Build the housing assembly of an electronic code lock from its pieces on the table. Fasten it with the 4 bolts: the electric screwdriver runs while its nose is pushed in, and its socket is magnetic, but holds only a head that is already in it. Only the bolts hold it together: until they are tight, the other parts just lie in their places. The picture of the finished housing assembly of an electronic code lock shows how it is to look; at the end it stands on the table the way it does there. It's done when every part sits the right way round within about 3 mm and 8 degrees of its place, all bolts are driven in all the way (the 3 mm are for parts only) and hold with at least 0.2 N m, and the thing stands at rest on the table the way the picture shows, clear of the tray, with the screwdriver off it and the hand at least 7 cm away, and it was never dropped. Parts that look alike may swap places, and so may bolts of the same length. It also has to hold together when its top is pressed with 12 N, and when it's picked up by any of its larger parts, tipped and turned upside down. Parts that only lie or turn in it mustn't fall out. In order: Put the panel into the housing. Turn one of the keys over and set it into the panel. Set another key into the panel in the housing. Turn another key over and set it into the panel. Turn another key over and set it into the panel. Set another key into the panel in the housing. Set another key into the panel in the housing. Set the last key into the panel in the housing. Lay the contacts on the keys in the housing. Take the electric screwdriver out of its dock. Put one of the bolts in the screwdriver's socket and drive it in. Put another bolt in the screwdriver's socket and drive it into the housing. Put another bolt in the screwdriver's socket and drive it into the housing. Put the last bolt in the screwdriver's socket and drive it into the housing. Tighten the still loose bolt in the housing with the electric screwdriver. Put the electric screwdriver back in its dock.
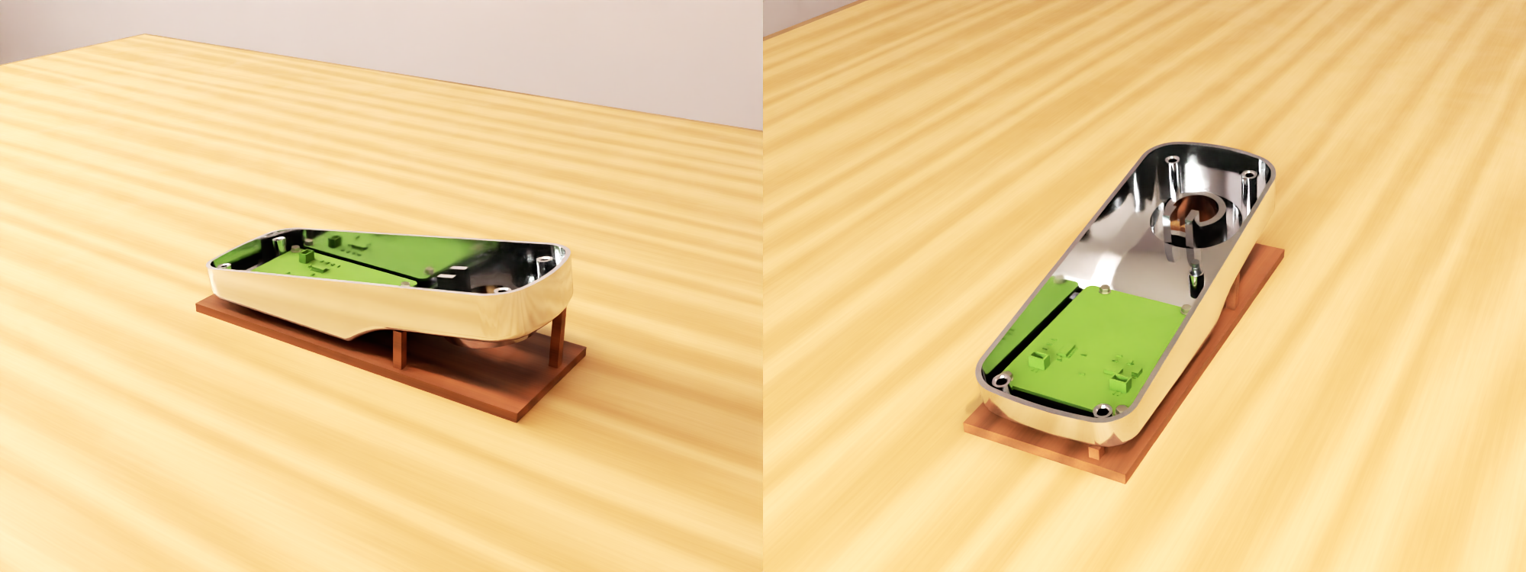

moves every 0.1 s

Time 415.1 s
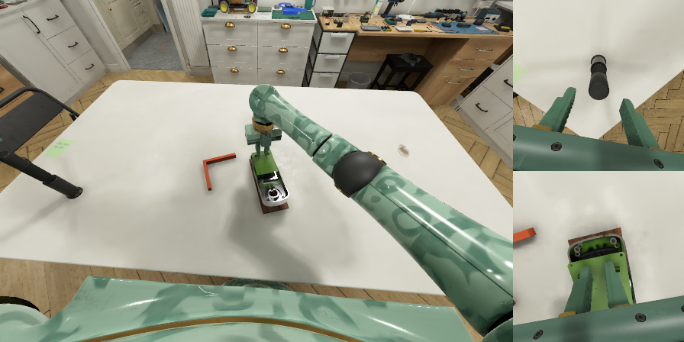C555 R503621355498600497598502521018e549569298 L336580319502600501542500409060e365541254

hold
hold
hold
hold
L500499500
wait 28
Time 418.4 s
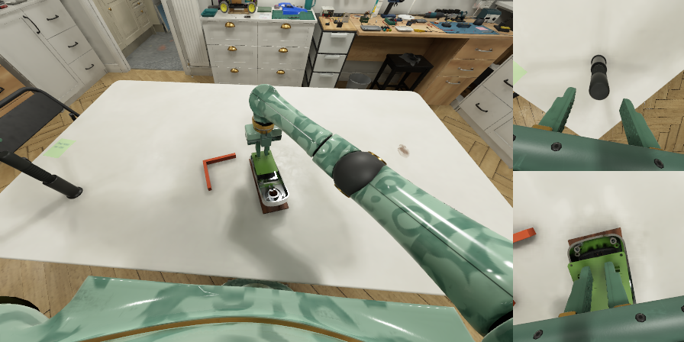C555 R503621355498600497598502521018e549569298 L336580319502600501542500409060e365541255

R500504499
R500511499501499500500
R501516499
R501517500
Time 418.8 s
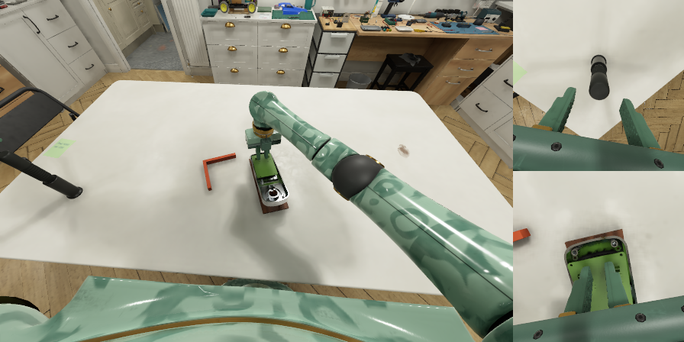C555 R503626354499600498598502522018e549570297 L336580319502600501542500409060e365541255

R500515500
R500511500
R500506499
R500503499
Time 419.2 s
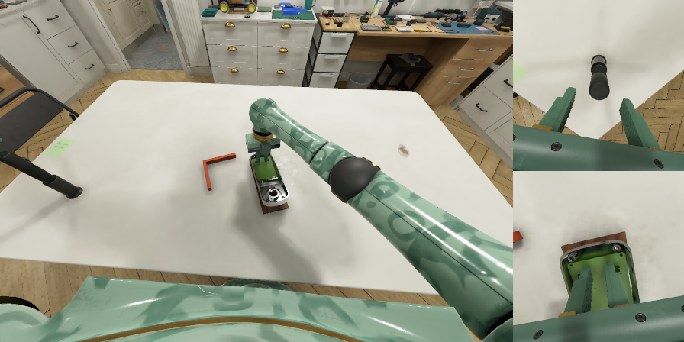C555 R503630354499600498598502522018e548571296 L336580319502600501542500409060e365541255

R500502499
hold
hold
R500500499
hold
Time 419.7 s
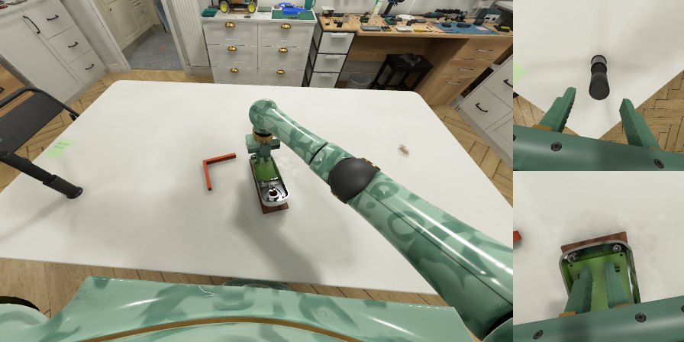C555 R503631354499600498598502522018e548572296 L336580319502600501542500409060e365541255

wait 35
R500499500
hold
R501499501
hold
hold
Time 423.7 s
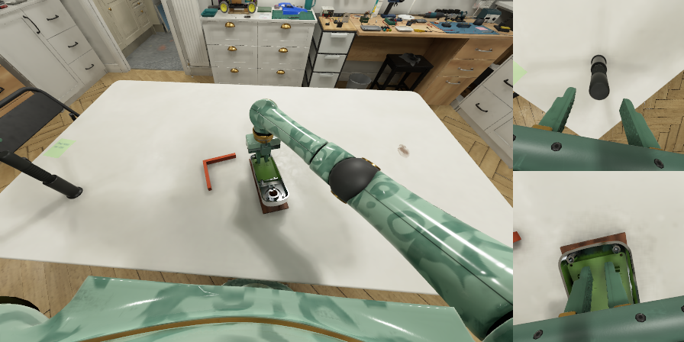C555 R503631354498600498598502522018e548571296 L336580319502600501542500409060e365541255

hold
R500500499
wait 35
R500499500500500500491
hold
hold
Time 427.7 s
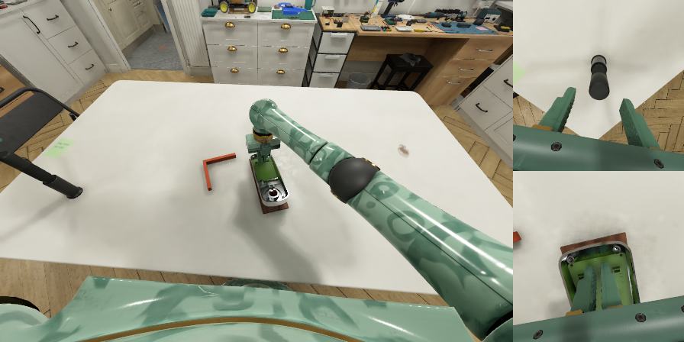C555 R503631355499600498598502522008e548571296 L336580319502600501542500409060e365541255

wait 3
R500498499
R500495500
R501489500
R501482499
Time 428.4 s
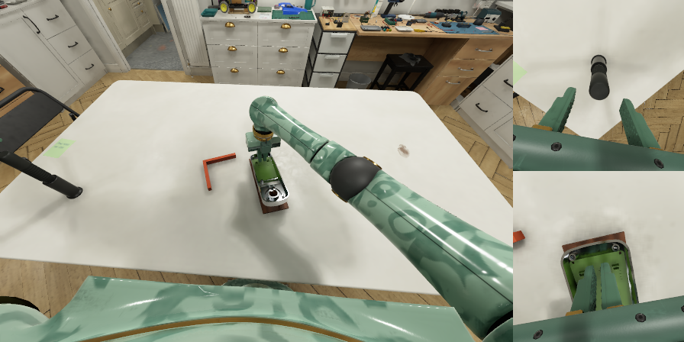C555 R503628355498600498598502522008e549571296 L336580319502600501542500409060e365541254

R500480499
R500483499
R500488500
R500493500
